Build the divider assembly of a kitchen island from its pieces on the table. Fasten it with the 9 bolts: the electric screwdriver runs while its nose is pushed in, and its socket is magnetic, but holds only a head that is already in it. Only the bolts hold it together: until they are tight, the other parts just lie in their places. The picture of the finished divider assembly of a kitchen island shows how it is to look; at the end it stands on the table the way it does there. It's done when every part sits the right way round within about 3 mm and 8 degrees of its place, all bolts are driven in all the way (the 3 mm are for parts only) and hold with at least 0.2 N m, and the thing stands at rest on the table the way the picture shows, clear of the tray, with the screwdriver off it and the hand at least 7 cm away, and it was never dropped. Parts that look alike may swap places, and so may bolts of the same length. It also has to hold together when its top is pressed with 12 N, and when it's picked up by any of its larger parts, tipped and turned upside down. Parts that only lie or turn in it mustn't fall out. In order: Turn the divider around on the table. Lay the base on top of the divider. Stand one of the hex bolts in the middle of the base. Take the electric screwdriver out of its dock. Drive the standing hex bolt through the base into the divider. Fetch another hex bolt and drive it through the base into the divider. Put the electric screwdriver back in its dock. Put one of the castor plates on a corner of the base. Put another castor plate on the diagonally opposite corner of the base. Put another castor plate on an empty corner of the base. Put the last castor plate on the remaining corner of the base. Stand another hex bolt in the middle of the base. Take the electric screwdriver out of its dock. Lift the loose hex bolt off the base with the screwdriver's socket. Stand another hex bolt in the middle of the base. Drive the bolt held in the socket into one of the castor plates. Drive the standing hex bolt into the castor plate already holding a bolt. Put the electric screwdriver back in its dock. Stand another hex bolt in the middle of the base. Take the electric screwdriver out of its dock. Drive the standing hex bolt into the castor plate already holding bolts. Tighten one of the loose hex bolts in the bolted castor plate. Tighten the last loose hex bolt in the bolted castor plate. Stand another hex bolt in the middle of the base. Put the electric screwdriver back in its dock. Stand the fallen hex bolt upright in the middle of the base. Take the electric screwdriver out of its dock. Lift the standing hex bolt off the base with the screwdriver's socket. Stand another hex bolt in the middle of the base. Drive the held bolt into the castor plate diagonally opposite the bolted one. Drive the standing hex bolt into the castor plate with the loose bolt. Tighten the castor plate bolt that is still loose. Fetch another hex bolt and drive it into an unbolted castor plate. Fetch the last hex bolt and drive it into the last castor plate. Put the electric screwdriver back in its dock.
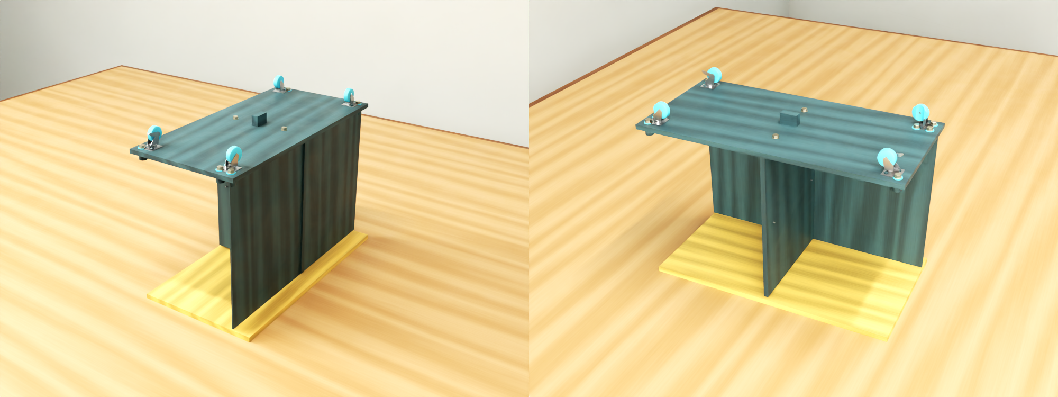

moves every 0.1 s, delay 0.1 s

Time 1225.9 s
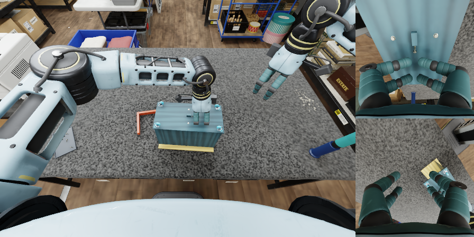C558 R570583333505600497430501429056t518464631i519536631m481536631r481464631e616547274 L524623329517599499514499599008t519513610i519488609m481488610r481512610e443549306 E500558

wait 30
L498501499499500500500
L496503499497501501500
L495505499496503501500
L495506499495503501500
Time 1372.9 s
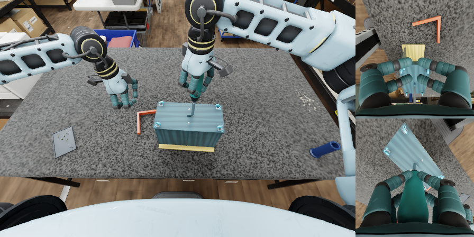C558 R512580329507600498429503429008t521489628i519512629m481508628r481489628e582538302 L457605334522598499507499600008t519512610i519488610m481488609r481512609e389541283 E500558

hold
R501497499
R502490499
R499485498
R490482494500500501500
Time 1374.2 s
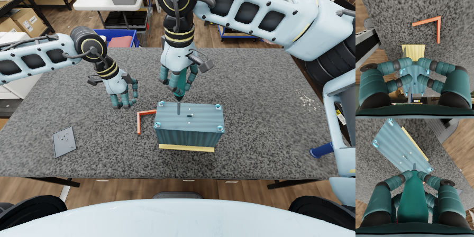C558 R498574325505600497429502429007t521489628i519512629m481508628r481489628e571535304 L457605334522598499507499600008t519512610i519488610m481488609r481512609e389541283 E500558

R501498498
hold
hold
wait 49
R506500500
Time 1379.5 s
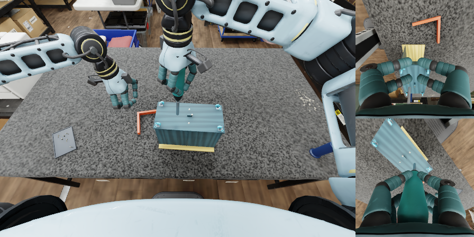C558 R498573325504600498429501429007t521489628i519512629m481508628r481489628e571534304 L457605334522598499507499600008t519512610i519488610m481488609r481512609e389541282 E500558

R514501503
R523503506
R530504508
R533505509
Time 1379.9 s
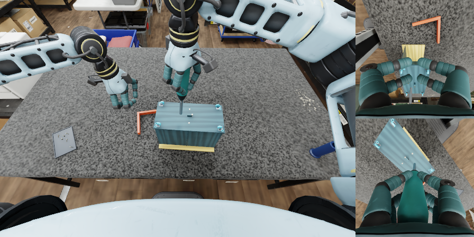C558 R502574326504600498429501429007t521489628i519512629m481508628r481489628e574535303 L457605334522598499507499600008t519512610i519488610m481488609r481512609e389541283 E500558

R534505511500500499500
R531505510
R526504509
R518502506
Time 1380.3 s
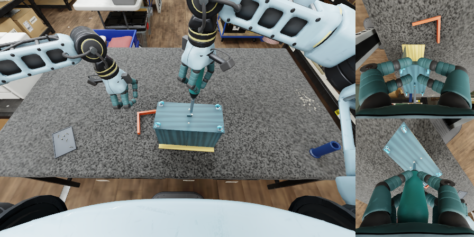C558 R512576330505600497429501429007t521489628i519512629m481508628r481489628e581537301 L457605334522598499507499600008t519512610i519488610m481488609r481512609e388541282 E500558

R511500503
hold
R502499499
hold
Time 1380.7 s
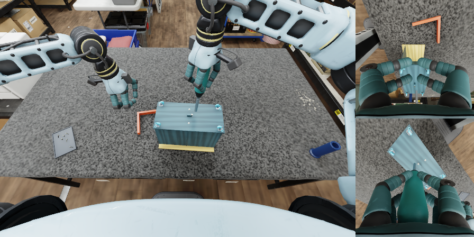C558 R516577332505600497429502429007t521489628i519512629m481508628r481489628e585538300 L457605334522598499507499600008t519512610i519488610m481488609r481512609e388541282 E500558

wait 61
R500498498
R496499495
R491501492
R490504491
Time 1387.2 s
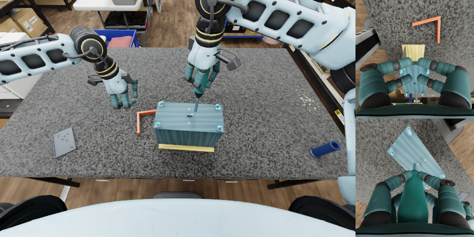C558 R515577331505600497429502429007t521489628i519512629m481508628r481489628e584538300 L457605334522598499507499600008t519512610i519488610m481488609r481512609e388541282 E500558

R493506493500500499500
R497505496
hold
hold
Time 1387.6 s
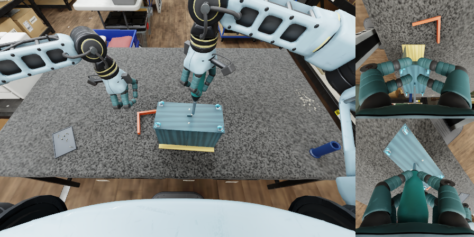C558 R513579329506600497429502429007t521489628i519512629m481508628r481490628e583538301 L457605334522598499507499600008t519512610i519488610m481488609r481512609e389541283 E500558

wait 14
R500499498
R500500498
hold
R500500499
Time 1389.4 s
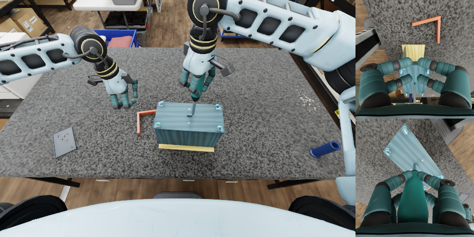C558 R513580329506600497429502429007t521489628i519512629m481508628r481490628e583539301 L457605334522598499507499600008t519512610i519488610m481488609r481512609e389541282 E500558

hold
hold
hold
hold
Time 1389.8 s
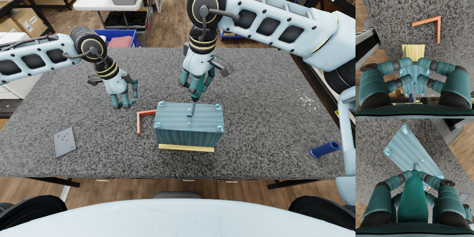C558 R512580329506600497429502429007t521489628i519512629m481508628r481490628e583539301 L457605334522598499507499600008t519512610i519488610m481488609r481512609e389541282 E500558

hold
hold
hold
hold
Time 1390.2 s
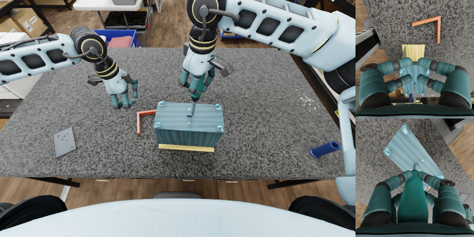C558 R512580329506600497429502429007t521489628i519512629m481508628r481490628e583539301 L457605334522598499507499600008t519512610i519488610m481488609r481512609e389541283 E500558

hold
hold
hold
hold
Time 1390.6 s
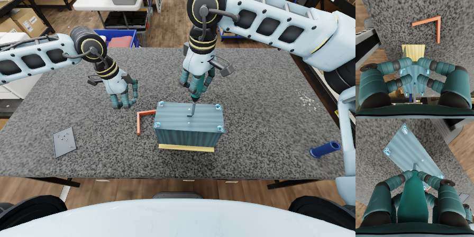C558 R512580329506600497429502429007t521489628i519512629m481508628r481490628e583539301 L457605334522598499507499600008t519512610i519488610m481488609r481512609e389541283 E500558

hold
R501499498
hold
hold
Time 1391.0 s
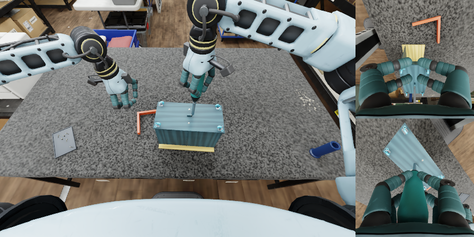C558 R512580329506600497429502429007t521489628i519512629m481508628r481490628e583539301 L457605334522598499507499600008t519512610i519488610m481488609r481512609e389541282 E500558

hold
hold
hold
hold
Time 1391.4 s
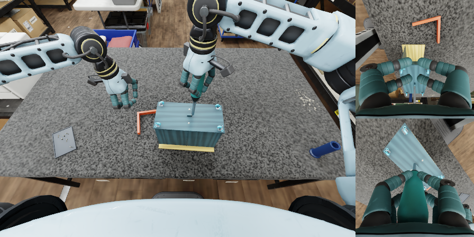C558 R513580329506600497429502429007t521489628i519512629m481508628r481490628e583539301 L457605334522598499507499600008t519512610i519488610m481488609r481512609e389541283 E500558

hold
hold
hold
hold
